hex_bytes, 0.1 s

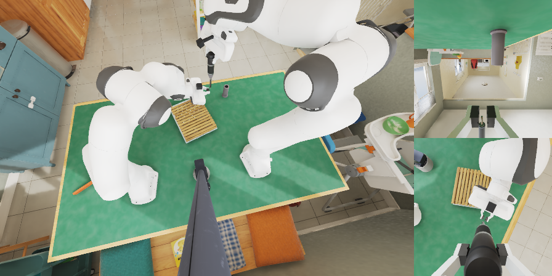R 19 503 632, -31 92 -24, -60 1 80, 36. L 4 745 629, 96 19 21, -21 0 98, 10. Camera 887, 0 93 36, 100 0 0

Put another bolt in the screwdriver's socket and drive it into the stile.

836795868800800801FFF7EF7FA75A80483B80CC32
